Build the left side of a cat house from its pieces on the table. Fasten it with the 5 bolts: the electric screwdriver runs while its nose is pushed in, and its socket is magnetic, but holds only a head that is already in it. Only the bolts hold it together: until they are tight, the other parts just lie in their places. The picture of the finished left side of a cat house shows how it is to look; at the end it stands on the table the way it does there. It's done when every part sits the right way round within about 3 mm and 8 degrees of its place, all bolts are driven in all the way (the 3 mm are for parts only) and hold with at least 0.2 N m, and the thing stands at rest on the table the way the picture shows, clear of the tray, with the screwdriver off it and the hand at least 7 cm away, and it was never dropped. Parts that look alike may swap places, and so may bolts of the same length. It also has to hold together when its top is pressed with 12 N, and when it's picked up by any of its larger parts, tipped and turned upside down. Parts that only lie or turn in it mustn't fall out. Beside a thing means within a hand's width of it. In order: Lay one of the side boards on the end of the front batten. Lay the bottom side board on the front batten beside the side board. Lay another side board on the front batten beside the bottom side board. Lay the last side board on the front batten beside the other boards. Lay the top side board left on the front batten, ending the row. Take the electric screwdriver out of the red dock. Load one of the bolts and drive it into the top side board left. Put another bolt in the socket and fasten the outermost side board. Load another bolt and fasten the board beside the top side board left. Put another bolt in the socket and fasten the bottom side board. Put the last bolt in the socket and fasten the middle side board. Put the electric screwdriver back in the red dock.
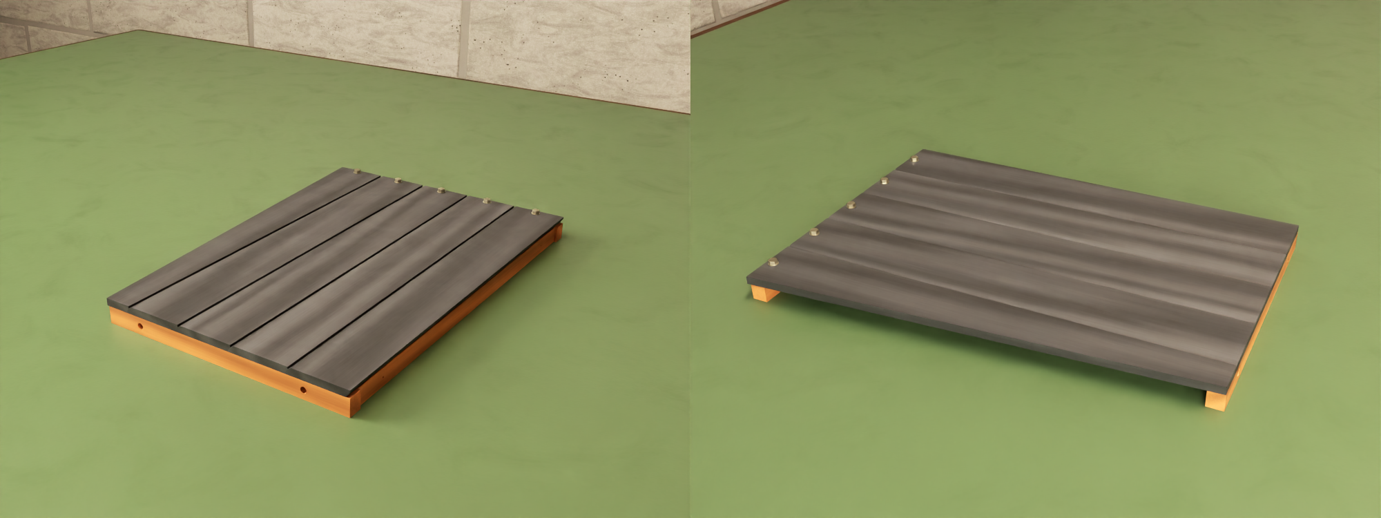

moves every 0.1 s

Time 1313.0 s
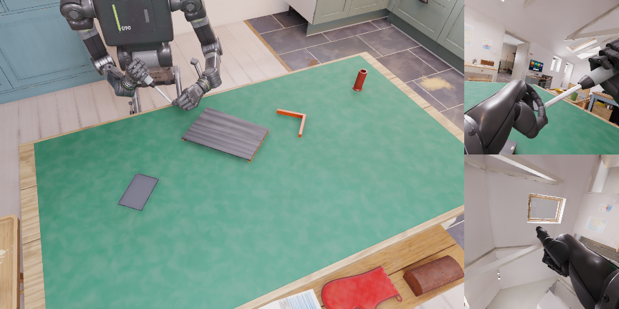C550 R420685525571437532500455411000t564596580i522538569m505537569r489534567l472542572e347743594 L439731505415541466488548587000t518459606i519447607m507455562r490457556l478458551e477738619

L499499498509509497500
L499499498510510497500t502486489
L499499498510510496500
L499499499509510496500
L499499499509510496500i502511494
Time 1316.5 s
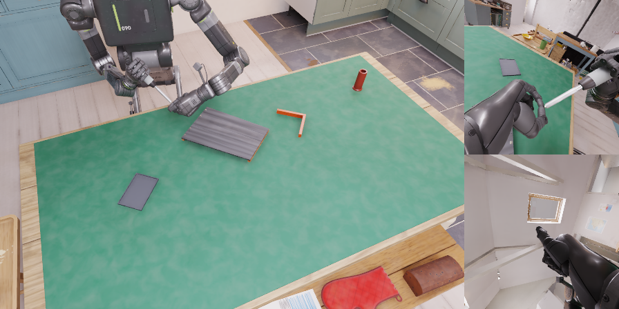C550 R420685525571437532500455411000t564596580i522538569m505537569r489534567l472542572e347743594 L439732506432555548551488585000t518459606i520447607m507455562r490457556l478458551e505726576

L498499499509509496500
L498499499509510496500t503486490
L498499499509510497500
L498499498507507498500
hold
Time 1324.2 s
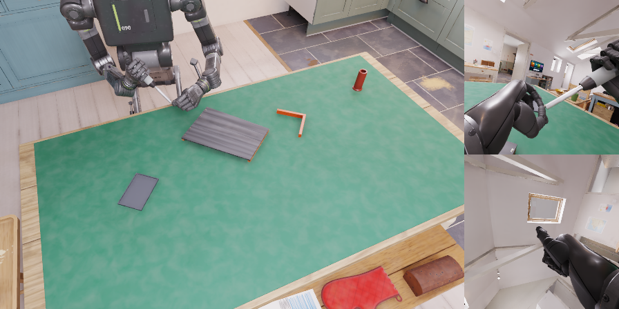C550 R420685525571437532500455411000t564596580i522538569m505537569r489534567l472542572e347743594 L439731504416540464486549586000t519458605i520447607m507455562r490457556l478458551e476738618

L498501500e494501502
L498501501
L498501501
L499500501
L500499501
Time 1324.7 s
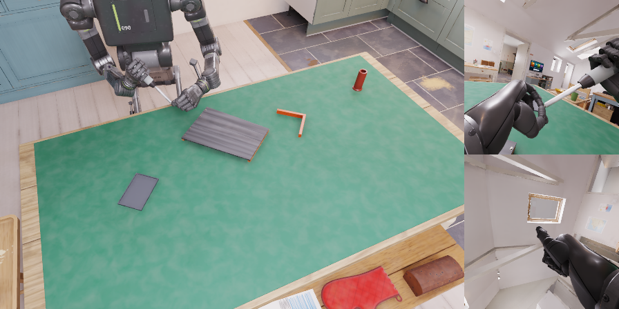C550 R420685525571437532500455411000t564596580i522538569m505537569r489534567l472542572e347743594 L439732504416540464486549586000t519458605i520447607m507455562r490457556l478458551e475738619

L501499501
L502499500
L502498499
L502498498
L501498497
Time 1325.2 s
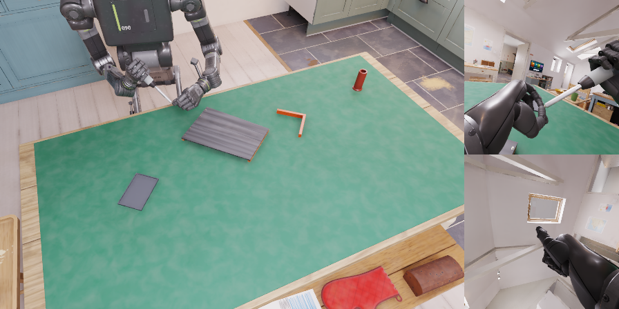C550 R420685525571437532500455411000t564596580i522538569m505537569r489534567l472542572e347743594 L440731505416540464486549586000t519458605i520447607m507455562r490457556l478458551e475738619

L500498497
L499499497
L498500497
L497501499
L497501500501501500500
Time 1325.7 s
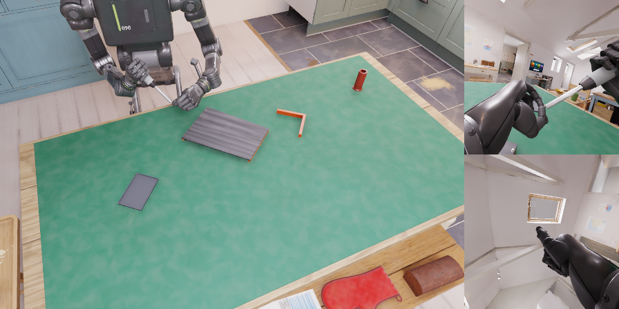C550 R420685525571437532500455411000t564596580i522538569m505537569r489534567l472542572e347743594 L440731504416540464486549586000t519458605i520447607m507455562r490457556l478458551e475738619

L497500500505505498500
L498499498508508497500
L500499498509510496500
L500499498509510497500
L500499498510510496500
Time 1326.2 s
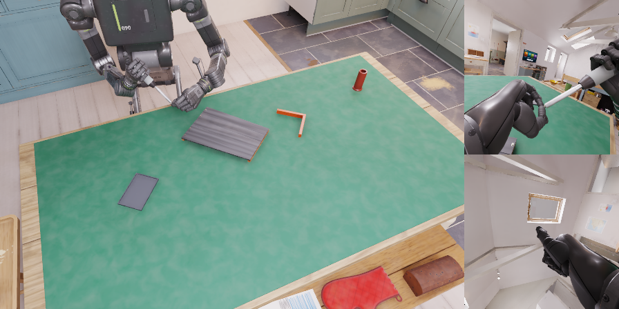C550 R420685525571437532500455411000t564596580i522538569m505537569r489534567l472542572e347743594 L439731504414547480500539592000t519458606i520447607m507455562r490457556l478458551e485737612

L499498498510509496500
L499499498509509496500
L499499498508508497500t502486489
hold
L499499499
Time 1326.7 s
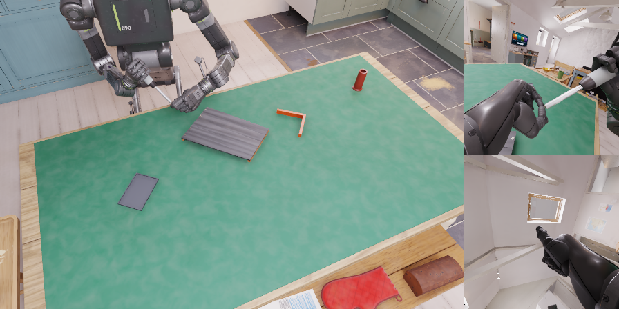C550 R420685525571437532500455411000t564596580i522538569m505537569r489534567l472542572e347743594 L439732504415553499514525596000t519458606i520447607m507455562r490457556l478458551e495734603

hold
hold
hold
L499499499500501500500
hold
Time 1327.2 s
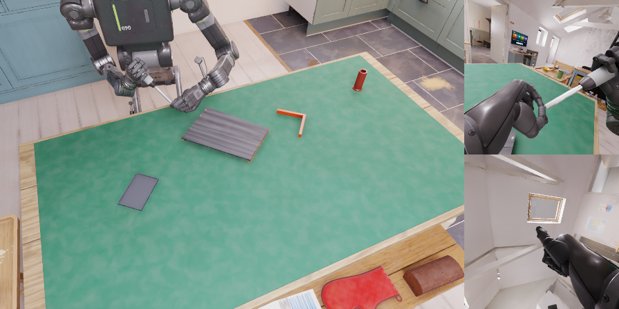C550 R420685525571437532500455411000t564596580i522538569m505537569r489534567l472542572e347743594 L439732505415553499515526596000t519458606i520447607m507455562r490457556l478458551e495734603

hold
hold
L499500499501501499500
L498501498504504498500
L498501498507507497500
L499500498509509497500
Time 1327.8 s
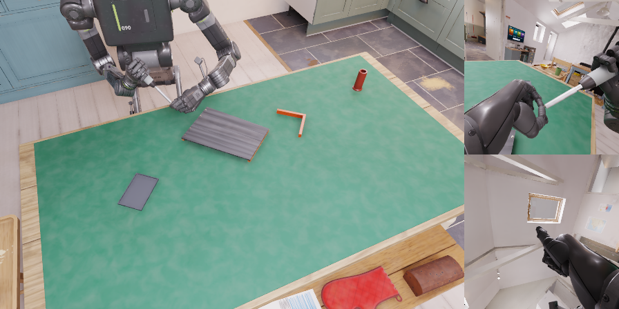C550 R420685525571437532500455411000t564596580i522538569m505537569r489534567l472542572e347743594 L438732505417555506520521596000t519458606i520447607m507455562r490457556l478458551e497733599

L499499498509510497500
L499499498510510496500
L498499498509510496500
L499499498509509496500
L499499498508508497500
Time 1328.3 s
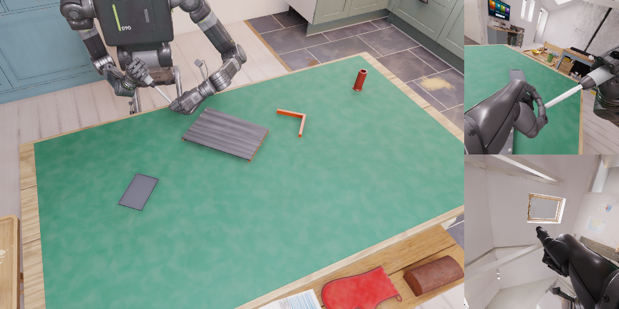C550 R420685525571437532500455411000t564596580i522538569m505537569r489534567l472542572e347743594 L438732505423557529537504593000t519458606i520447607m507455562r490457556l478458551e503730587

L499499499506506498500
hold
hold
hold
hold
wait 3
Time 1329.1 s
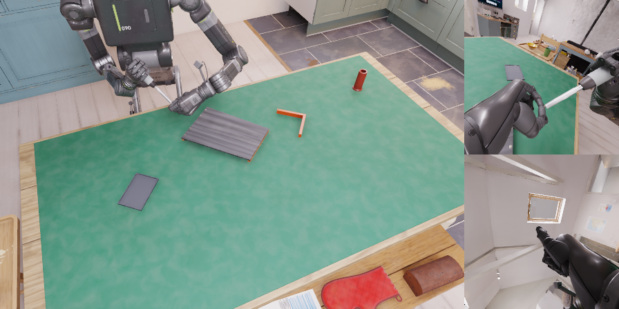C550 R420685525571437532500455411000t564596580i522538569m505537569r489534567l472542572e347743594 L438732506425556535542499591000t519458606i520447607m507455562r490457556l478458551e504729583

L499499499503503498500
L499499498507507497500
L498499497509509496500
L498500497509510496500
L498500498509510496500
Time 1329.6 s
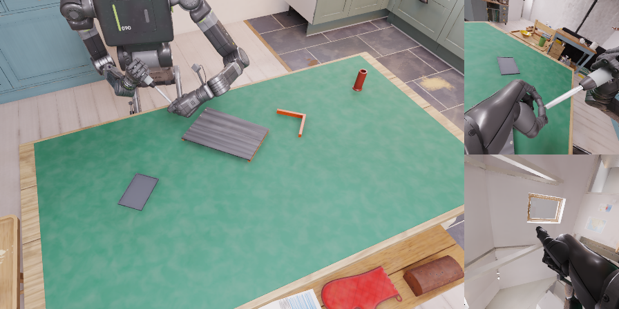C550 R420685525571437532500455411000t564596580i522538569m505537569r489534567l472542572e347743594 L438733506434555551553485584000t519458606i520447607m507455562r490457556l478458551e505726575

L499500498509510497500
L499500498509510497500
L499500498509509496500
L499500499506506497500
hold
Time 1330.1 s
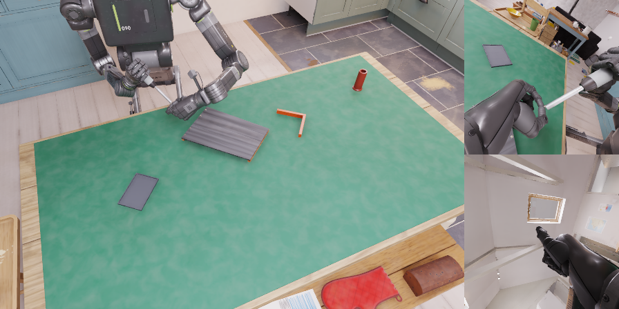C550 R420685525571437532500455411000t564596580i522538569m505537569r489534567l472542572e347743594 L439733506445550567563472573000t519458605i520447607m507455562r490457556l478458551e504723564

hold
hold
L500499499
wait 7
L499500499
hold
L499500500
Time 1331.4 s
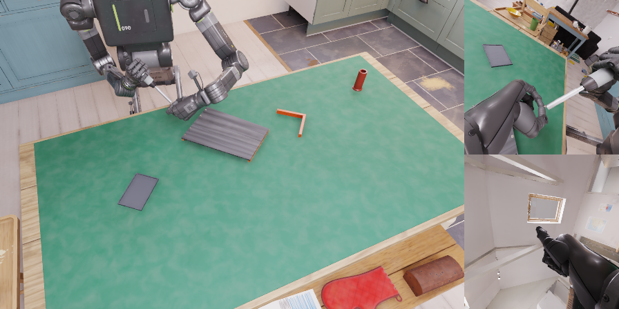C550 R420685525571437532500455411000t564596580i522538569m505537569r489534567l472542572e347743594 L439733506445550567563472573000t519458606i520447607m507455562r490457556l478458551e504723563

L499500500
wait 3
L500500500
L502500501
L503501501
L503500501497497502500
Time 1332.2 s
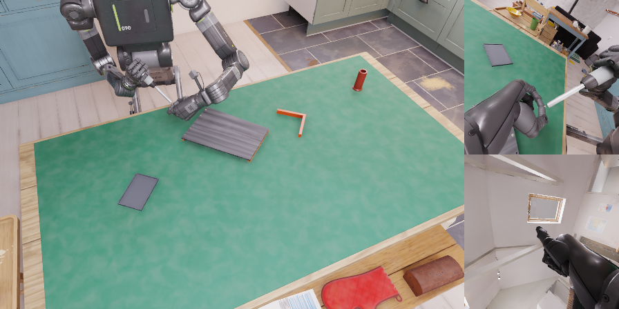C550 R420685525571437532500455411000t564596580i522538569m505537569r489534567l472542572e347743594 L440734506445550566563473573000t519458605i520447607m507455562r490457556l478458551e504723564

L503500501492491504500
L502499502487485505500
L501500502483481506500
L501499502480479507500
L500500502480478508500e486518556
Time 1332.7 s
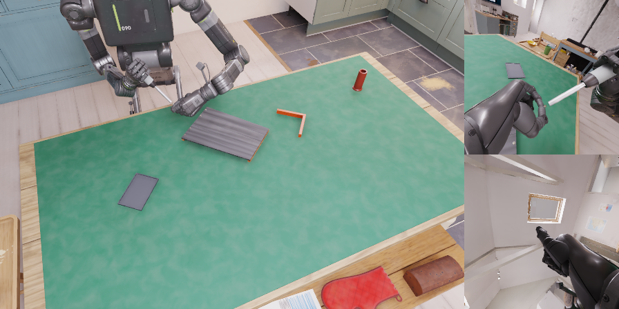C550 R420685525571437532500455411000t564596580i522538569m505537569r489534567l472542572e347743594 L441733506424557533540501592000t519458605i520447607m507455562r490457556l478458551e505727583

L499500502480479508500
L498501501480479508500
L498500501479478508500
L498501501480478508500
L498502501481479507500
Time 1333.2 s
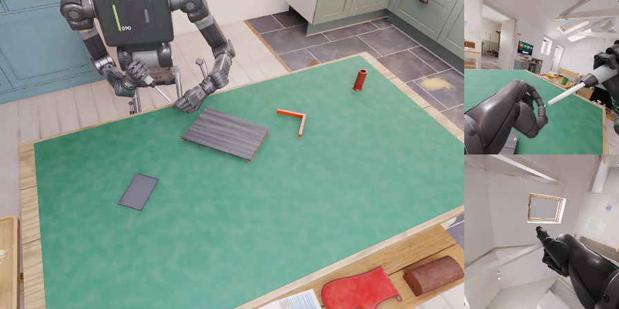C550 R420685525571437532500455411000t564596580i522538569m505537569r489534567l472542572e347743594 L441733504414548483502537593000t519458606i520447607m507455562r490457556l478458551e490736609

L499502500484482506500
L499502499489487504500
L500501499494494502500
hold
hold
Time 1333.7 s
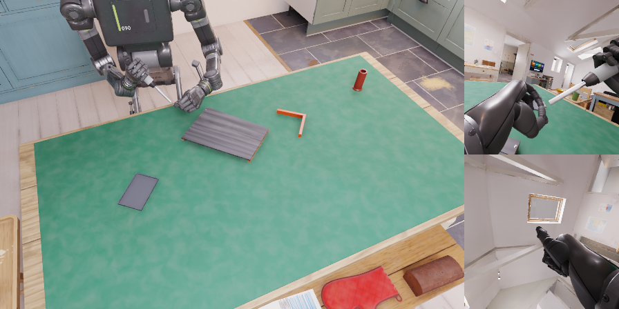C550 R420685525571437532500455411000t564596580i522538569m505537569r489534567l472542572e347743594 L441733504416540464486549586000t519458606i520447607m507455562r490457556l478458551e476738619

L499500499
hold
Li501510495
hold
hold
Li500510494
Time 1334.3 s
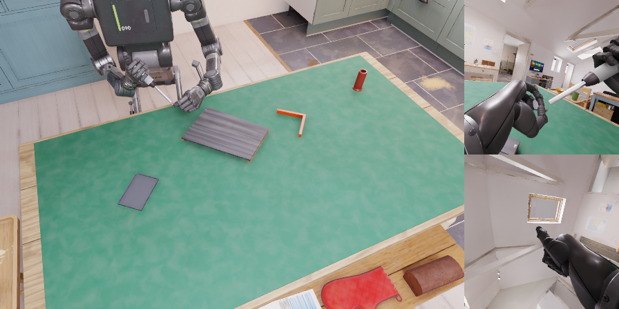C550 R420685525571437532500455411000t564596580i522538569m505537569r489534567l472542572e347743594 L441733504416540464486549586000t519457605i521448607m507455562r490457556l478458551e476738619

Lt501487492i501512492
hold
hold
Li503513492
hold
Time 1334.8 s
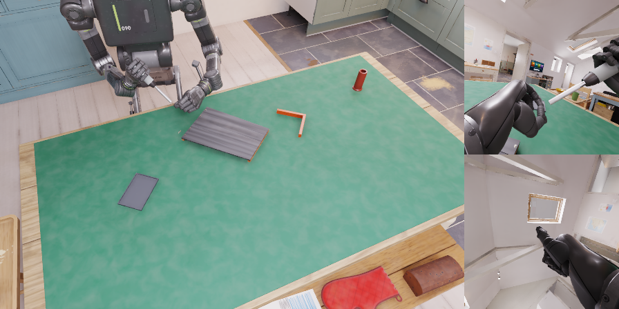C550 R420685525571437532500455411000t564596580i522538569m505537569r489534567l472542572e347743594 L441733504416540464486549586000t517457605i519448607m507455562r490457556l478458551e476738619

hold
Lt502486491i503513491
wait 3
Li503514491
hold
hold
Lt503487491i503513491r499500500
Lt502487492i502512492m500500501
hold
Lr500500501
Lt502489493i502511493l500501501
Lm500500501
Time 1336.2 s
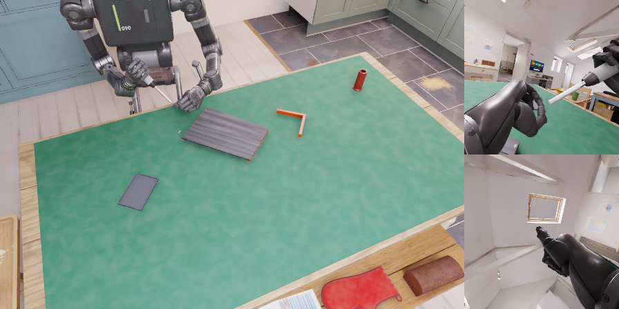C550 R420685525571437532500455411000t564596580i522538569m505537569r489534567l472542572e347743594 L441733504416540464486549586000t517457606i519448608m507455563r490457557l478458552e476738619

L499497500r500500501
L499500499i502510493l501500501
Lm500500501
hold
hold
L500499499i502511493
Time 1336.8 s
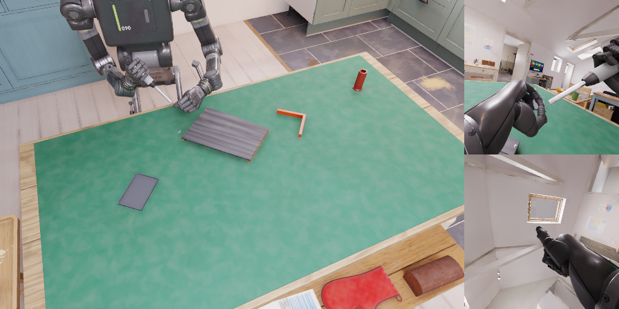C550 R420685525571437532500455411000t564596580i522538569m505537569r489534567l472542572e347743594 L441733504416540464486549586000t518457606i520449608m507455565r490457558l478459553e476738619

hold
Lt502490493i502510493
Lt501495496i501505496m500501503r500501502l501500502
Lt501504499i500497498m500501504r500501503l501503503
Lt500508501i499493500m499501508r500502507l500501503
Lt500508501
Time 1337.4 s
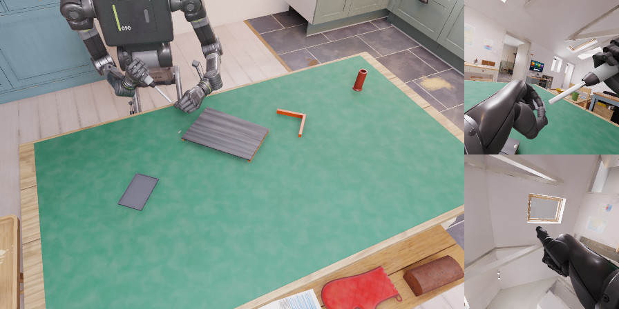C550 R420685525571437532500455411000t564596580i522538569m505537569r489534567l472542572e347743594 L441733504416540464486549586000t518462606i519444607m506457571r490459563l479460556e476738619

Li499495501m500500505r500501505l500500502
Lm500500502r500500502
Li500499500l500500502
Lt500501500l500500502
L501500499
L504501499i500499500
L507501499
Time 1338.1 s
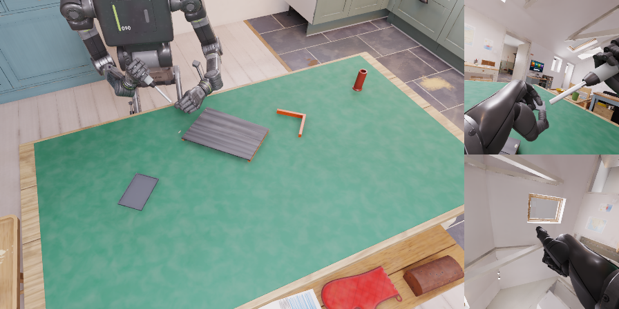C550 R420685525571437532500455411000t564596580i522538569m505537569r489534567l472542572e347743594 L442733504416540464486549586002t517466606i518441608m506457574r490460566l478461559e476738619

L510502500t501501500
L514503501
L516503501t500501500
L514501501
L509500501
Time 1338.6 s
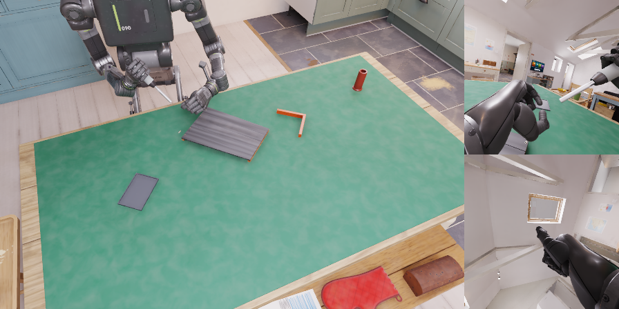C550 R420685525571437532500455411000t564596580i522538569m505537569r489534567l472542572e347743594 L449735505416540464486549586003t518467606i518440608m506457574r490460566l478461559e479737619

L504500501
hold
hold
hold
L499499499
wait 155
R499499498 L499500499500501499500
R495499493 L499502498500504497500
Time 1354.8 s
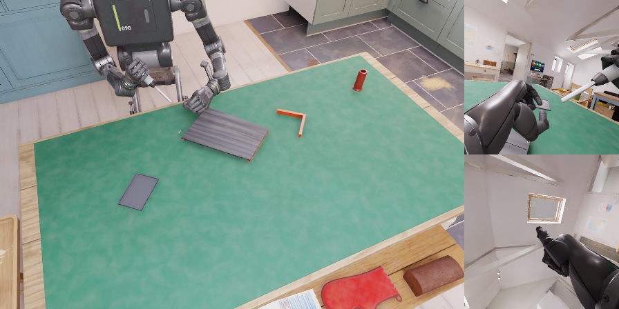C550 R420685525571437532500455411000t564596580i522538569m505537569r489534567l472542572e347743594 L450735505416540464487549586003t517467606i518440608m506457574r490460566l478461559e479737620

R489500486 L499505497500509494500i500501500
R479501475 L498508496501516489500t500499500
R471501467 L497508495501521483500t500498500
R464500460 L496509495502522478500t500498499i500502499
R462499458e480502469 L496509495503520476500t501495498i501505497m500500497r500500497l501500498
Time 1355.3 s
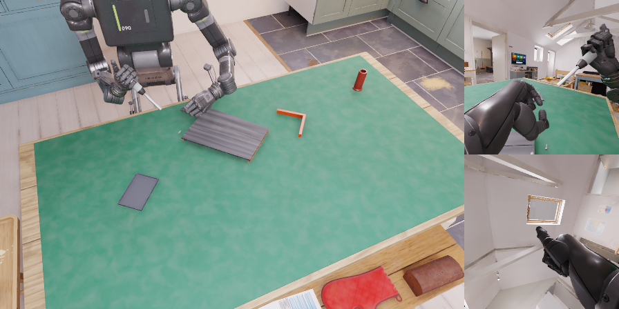C550 R409686513571437532500455411000t564596580i522538569m505537569r489534567l472542572e342744585 L448739505420559487521547586001t518465606i518441608m506457574r490460566l478461559e494734608

R463498459 L495509496504517474500t501492496i501508496
R467496464 L495509497504514472500m500500497r500500497l501500497
R475496471 L494509498503510469500t501492496i502508496m500500497r500500497l500500498
R484497481t496502499 L493509499502505468500t500495498i501505498m500500497r500500497l501500498e515490472
R492498490t495503499 L493510499500500468500t500496499i500504499m500500497r500500497l500499498
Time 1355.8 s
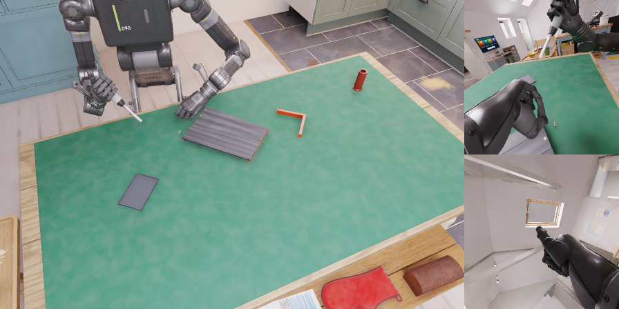C550 R395685497571437532500455411000t563596580i522538569m505537569r489534567l472542572e335744572 L447746504458590506557521579000t518459604i521448605m506457569r490460561l479461555e507727592

R497499497t495503499 L493512499498497469500t499503503i498496504m500500505r500499504l500500504
Rt495502499 L493515499496493470500i499496503m500500503r500499504
Rt497501500 L492517500494490472500
Rt501499500 L494516500492489477500m500500502r500500502
Rt504498501 L496515500492491482500t500501500m500500502
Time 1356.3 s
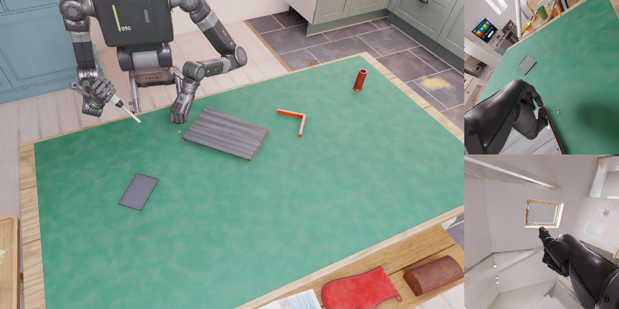C550 R394685496571437532500455411000t558599579i522538569m505537569r489534567l472542572e335744572 L446755504505600497552500585000t517462606i519444608m506457572r490459565l479461559e502731585

Rt505498501 L499515500495494489500m500500502
L500514500498497495500
L501511499499499498500
L501508499
L500504500
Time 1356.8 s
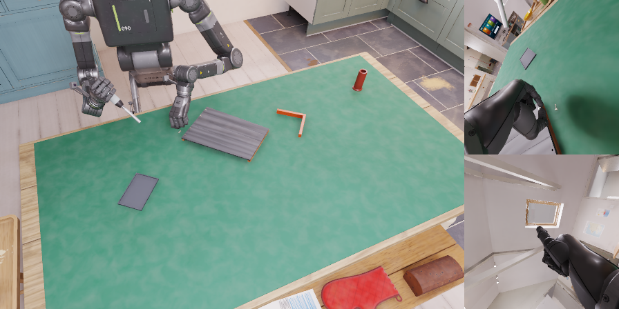C550 R394685496571437532500455411000t563596580i522538569m505537569r489534567l472542572e335744572 L446761504515599493547499588000t517462606i519444608m506457574r490459566l479461559e498733588

Rt501499500
hold
hold
Rt499501500
Rt495502499
Rt494503499
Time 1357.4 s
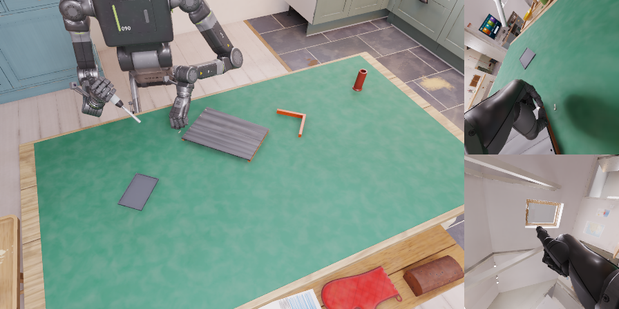C550 R394685496571437532500455411000t563597579i522538569m505537569r489534567l472542572e335744572 L446761504515599492547499588000t517462606i519444608m506457574r490459566l479461559e498733588

hold
Rt496502499
hold
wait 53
L500501499
L501505499
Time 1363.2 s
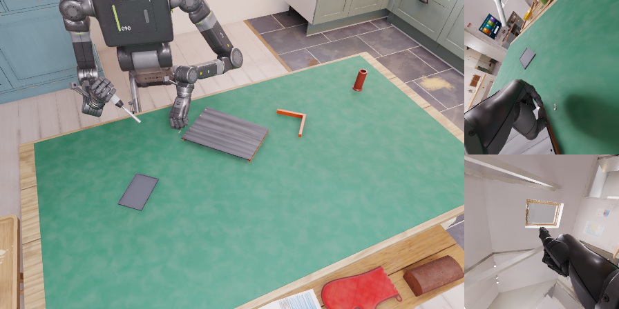C550 R394685496571437532500455411000t557599578i522538569m505537569r489534567l472542572e335744572 L446762504515599492547499588000t517462606i519444608m506457574r490459566l479461559e498733588

L501508499
L501510499
L501510499
L501509499
L500508499
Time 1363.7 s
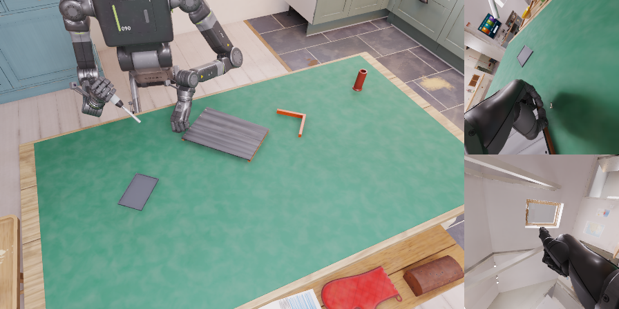C550 R394685496571437532500455411000t557599578i522538569m505537569r489534567l472542572e335744572 L447767503515599493547499588000t517462606i519444608m506457574r490459566l479461559e498734590

L500507500
L499507500
L499507500
L499507500
L500506500
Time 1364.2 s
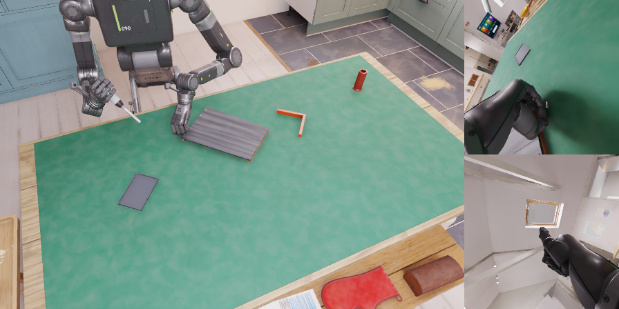C550 R394685496571437532500455411000t557599578i522538569m505537569r489534567l472542572e335744572 L446771503515599493547499588000t517462606i519444608m506457574r490459566l479461559e497734591

L499504500
L498502501
L497501502500498502500
L498500503502494505500
L498500504504489508500
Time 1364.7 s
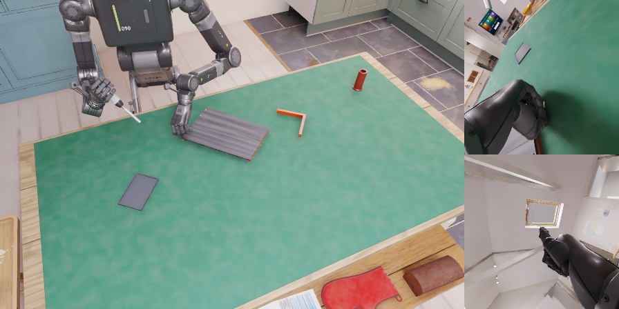C550 R394685496571437532500455411000t557599578i522538569m505537569r489534567l472542572e335744572 L446772505511599495542500591000t517462606i519444608m506457574r490459566l479461559e496735593

L498500503504487509500
L497500503503487509500
L497500503503487509500
L495500503502487508500
L495500502501487505500
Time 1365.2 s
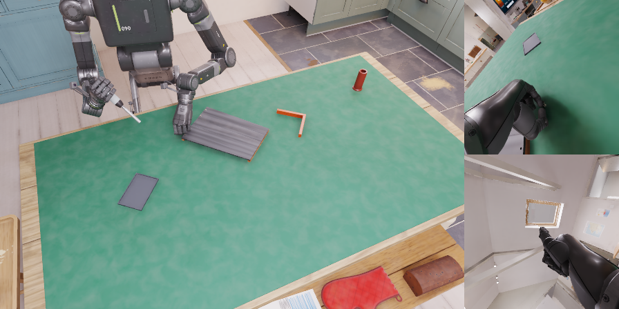C550 R394685496571437532500455411000t557599578i522538569m505537569r489534567l472542572e335744572 L443772506497600501521500598000t517462606i519444608m506457574r490459566l479461559e491737597

L494500502500487502500
L494500502500487500500
L494499502500487499500
L494499501500487500500
L494499499500487500500
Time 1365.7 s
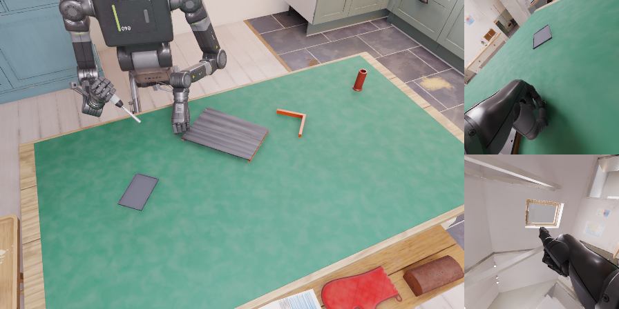C550 R394685496571437532500455411000t557599578i522538569m505537569r489534567l472542572e335744572 L441772507495600500497500600000t517462606i519444608m506457574r490459566l479461559e480741600

L494499498500487500500
L495499497501487499500
L495499497500487500500
L496499497500489500500e487503496
L498498498500493500500i500499500e500500494
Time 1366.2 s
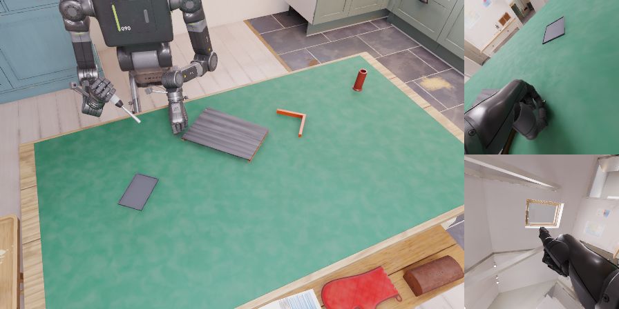C550 R394685496571437532500455411000t557599578i522538569m505537569r489534567l472542572e335744572 L439771506496600499477500597000t517462606i519444608m506457574r490459566l479461559e469744600

L500495498t500502500i499498500
L502492499
L502489500t500503500i499497500
L503487500i500498500
L503488500t500503500i500498500
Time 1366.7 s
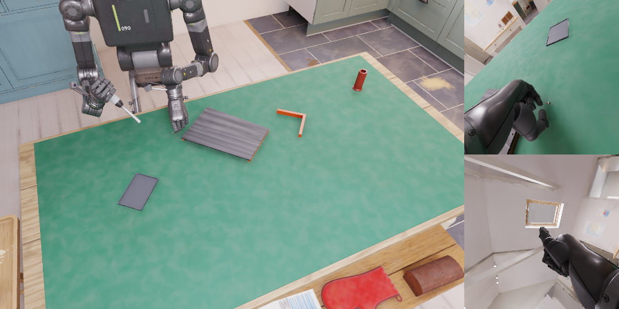C550 R394685496571437532500455411000t557599578i522538569m505537569r489534567l472542572e335744572 L440767506496600499476500597002t517465606i518441608m506457574r490459566l479461559e470744598

L504490501t500502500
L503493501
L502496501
hold
hold
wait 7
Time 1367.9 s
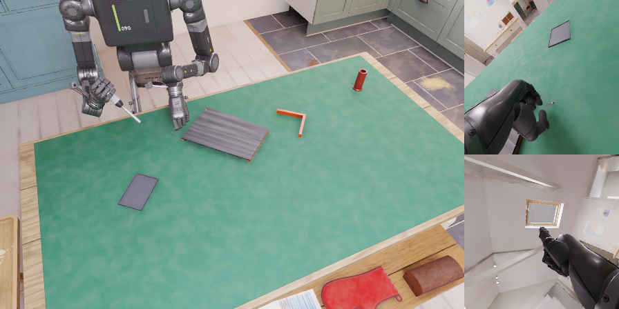C550 R394685496571437532500455411000t557599578i522538569m505537569r489534567l472542572e335744572 L440764507496600499476500597004t517467606i518440608m506457574r490459566l479461559e471744598

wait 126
L500500499500501500500
L500500497500505500500e510499496
L499501496500510501500
L499502494500515502500
L498503493500517502500
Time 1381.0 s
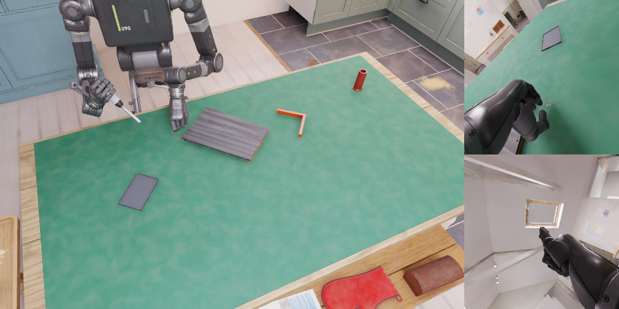C550 R394685496571437532500455411000t557599578i522538569m505537569r489534567l472542572e335744572 L440765505494600500491500600004t517467606i518440608m506457574r490459566l479461559e476743596

L498505493500517502500
L497506494500517502500
L498506494500516502500
L498505494500515502500
L498505495500512501500
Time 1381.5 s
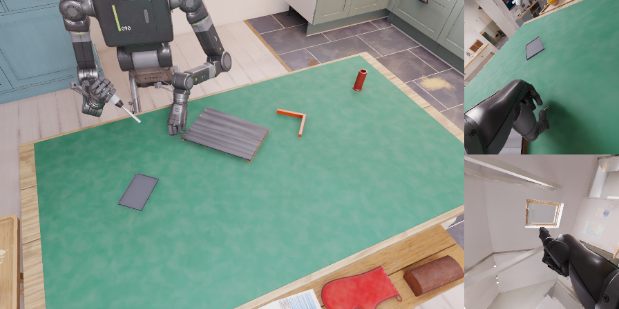C550 R394685496571437532500455411000t557599578i522538569m505537569r489534567l472542572e335744572 L438768502492600502519500598004t517467606i518440608m506457574r490459566l479461559e486740592

L499506497500508501500
L499506498500505501500
L500506499
hold
hold
